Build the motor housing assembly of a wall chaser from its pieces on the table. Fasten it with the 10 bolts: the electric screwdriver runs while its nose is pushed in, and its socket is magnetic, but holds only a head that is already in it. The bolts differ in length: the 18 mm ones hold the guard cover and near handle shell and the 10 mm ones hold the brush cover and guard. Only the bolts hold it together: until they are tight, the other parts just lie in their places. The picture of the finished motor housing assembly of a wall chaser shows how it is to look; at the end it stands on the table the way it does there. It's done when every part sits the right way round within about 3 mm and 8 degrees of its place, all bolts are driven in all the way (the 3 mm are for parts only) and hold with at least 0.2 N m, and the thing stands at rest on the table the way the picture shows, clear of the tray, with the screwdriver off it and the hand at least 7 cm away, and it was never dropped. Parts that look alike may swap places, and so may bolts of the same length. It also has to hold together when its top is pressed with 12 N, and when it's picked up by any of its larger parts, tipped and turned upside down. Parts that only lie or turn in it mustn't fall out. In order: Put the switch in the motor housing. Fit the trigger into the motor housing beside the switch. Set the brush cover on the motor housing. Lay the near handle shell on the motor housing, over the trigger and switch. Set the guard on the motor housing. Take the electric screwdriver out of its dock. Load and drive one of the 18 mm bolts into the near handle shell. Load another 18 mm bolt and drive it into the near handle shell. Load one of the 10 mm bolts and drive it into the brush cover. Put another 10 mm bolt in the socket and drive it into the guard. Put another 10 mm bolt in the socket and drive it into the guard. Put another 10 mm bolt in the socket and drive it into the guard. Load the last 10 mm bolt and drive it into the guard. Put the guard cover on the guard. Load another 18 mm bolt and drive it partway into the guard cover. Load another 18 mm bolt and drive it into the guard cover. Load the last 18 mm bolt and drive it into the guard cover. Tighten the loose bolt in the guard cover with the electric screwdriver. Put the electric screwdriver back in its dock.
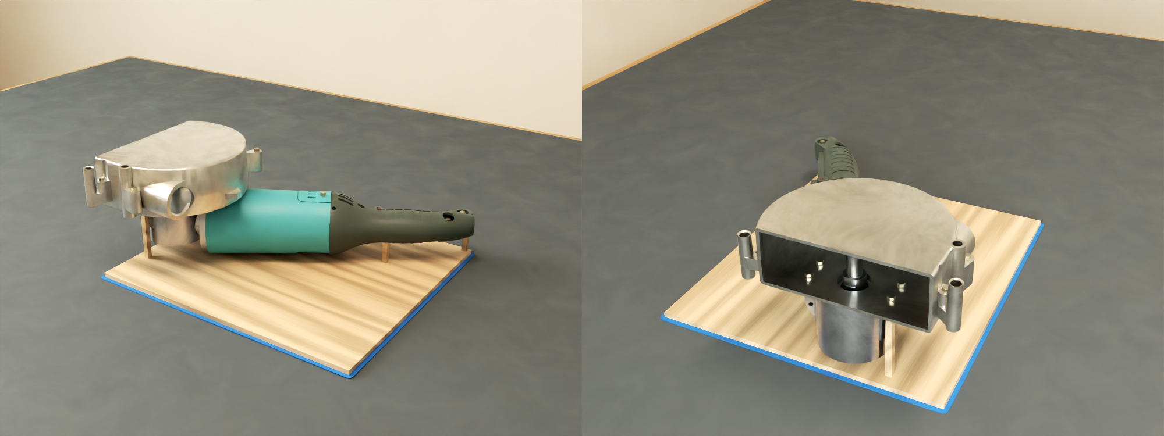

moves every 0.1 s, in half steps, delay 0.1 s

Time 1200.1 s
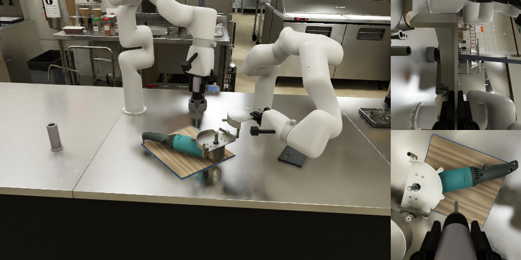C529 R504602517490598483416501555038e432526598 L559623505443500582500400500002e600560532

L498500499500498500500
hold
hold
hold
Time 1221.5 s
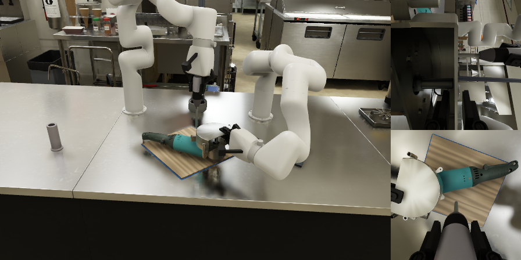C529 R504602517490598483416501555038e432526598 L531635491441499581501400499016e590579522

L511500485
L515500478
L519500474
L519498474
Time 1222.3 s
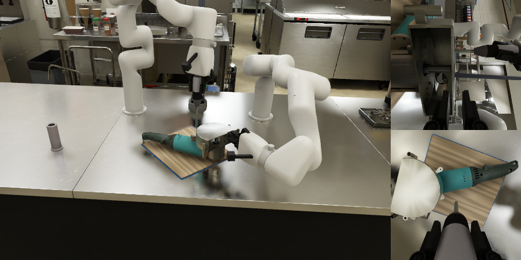C529 R504602517490598483416501555038e432526598 L538633481441499581500400499016e593593520

L515484476500500500540
L511488485502500501540
L506488492501500503540
L503498499502500501536
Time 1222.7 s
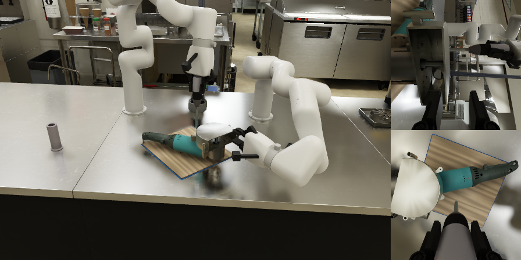C529 R504602517490598483416501555038e432526598 L541631478442499581501400499043e593601519

L500498500500500500500
hold
hold
hold
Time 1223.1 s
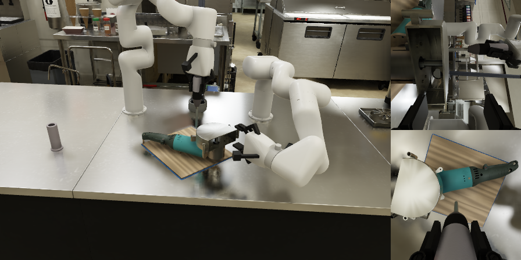C529 R504602517490598483416501555038e432526598 L541630477442499581500400499070e593600519

hold
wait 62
L502502501501500498500
L505502503501500494460
L510504502500500487460
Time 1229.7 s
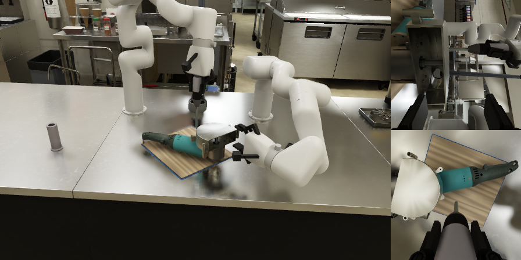C529 R504602517490598483416501555038e432526598 L541631478442500581499400499070e593599519

L515502505501500478460
L520506509503500470500
L524508511501500465460
L525508512500500462463
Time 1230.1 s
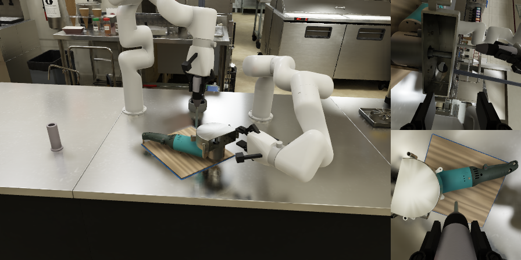C529 R504602517490598483416501555038e432526598 L545632479443510581479402497043e594589520

L525508512502498463500
L527510513503496461500
L527508513501496461500
L525508512500496462500
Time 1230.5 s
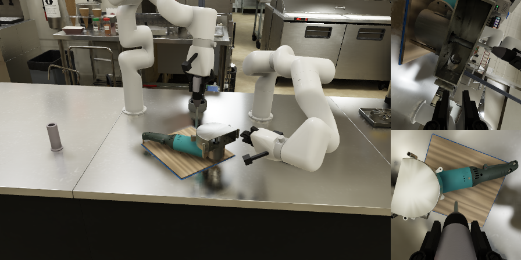C529 R504602517490598483416501555038e432526598 L551634482445524580454411495015e593577523

L527508513500494462500
L529510514500492462500
L525508512500492462500
L528508511500490462500
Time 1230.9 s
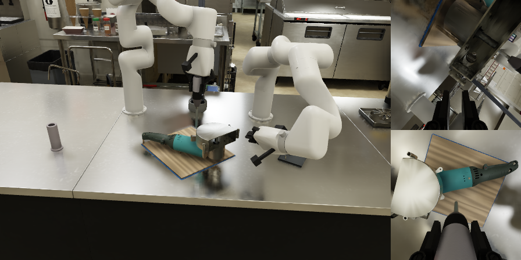C529 R504602517490598483416501555038e432526598 L556636485449538577432427491015e591566527

L527508513499488464500
L527506513497488463500
L527508513499488464500
L526508510499486464500e478462527
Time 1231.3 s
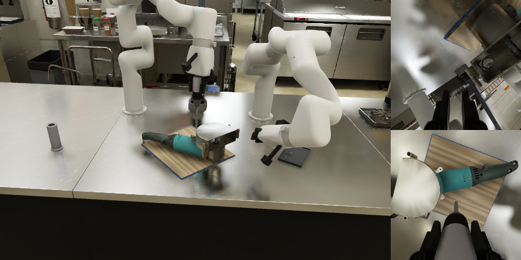C529 R504602517490598483416501555038e432526598 L562637487454551573417447485015e588557533

L526508510497486463500
L525506512496484465500
L527508513496484467500
L527510513496482467500
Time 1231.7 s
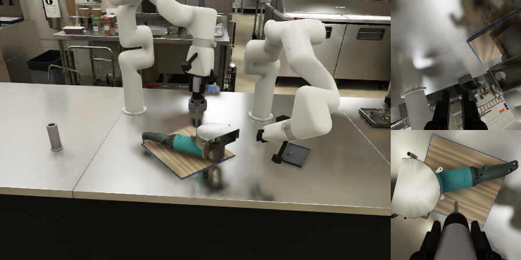C529 R504602517490598483416501555038e432526598 L568639490460563567408469475015e585550539

L524506511496482467500
L528508511496480467500
L528506511493480468500
L525508512493480468500
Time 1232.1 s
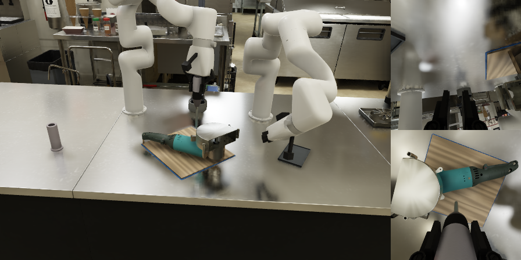C529 R504602517490598483416501555038e432526598 L574641492467573559408489462015e583543546

L528506511493478468500
L525508512494478471500
L528506511493478472500
L525508512491476472500
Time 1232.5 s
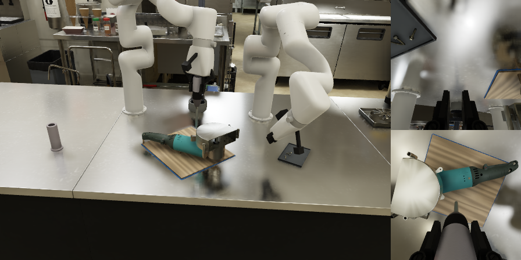C529 R504602517490598483416501555038e432526598 L579643494475582551415506448015e582538554

L528506511489474471500
L528506511490474473500
L526506510489476475500
L525508512489476475500
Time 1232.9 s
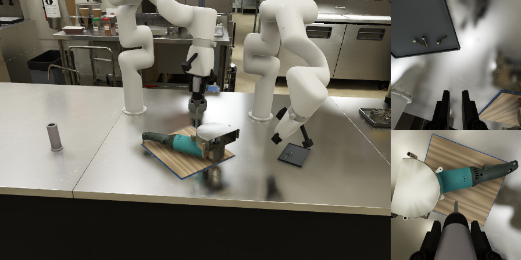C529 R504602517490598483416501555038e432526598 L585644497483590541429517432015e583533562

L525508512488474474500
L527508513487472476500
L525506512486472478500
L527508513486472478500
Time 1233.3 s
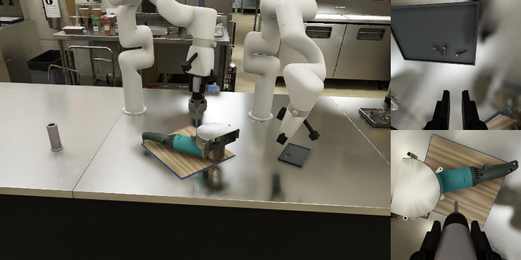C529 R504602517490598483416501555038e432526598 L591646499491595530447521418015e586530570

L528508511486472478500
L528508511485472480500
L528506511484472482500
L530506512484470482500
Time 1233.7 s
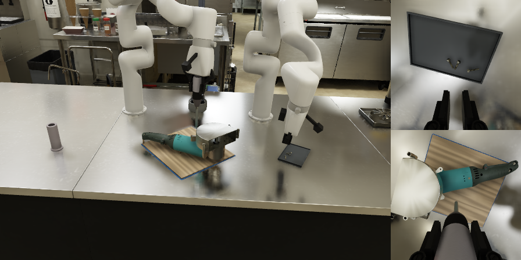C529 R504602517490598483416501555038e432526598 L597647502500598519469518407015e589527578

L526506510483472483500
L528508511481470484500
L528508511481472484500
L524512511484474488500
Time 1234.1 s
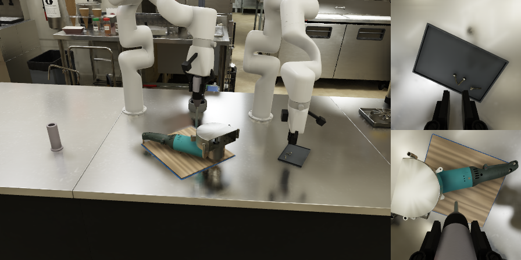C529 R504602517490598483416501555038e432526598 L603649504509599507491508401015e593526585

L516516508486478491500
L513522506490484493500
L509526504494490495500
L505524503497496496500
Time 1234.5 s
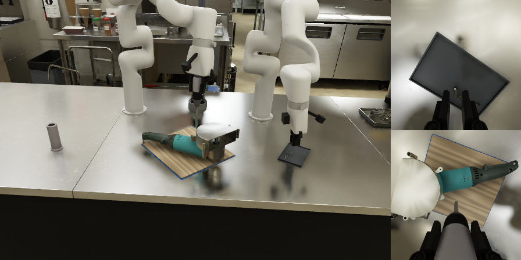C529 R504602517490598483416501555038e432526598 L605653505513599501504501400015e593526585

L502518501
L501510498498500499500
L500506500
hold
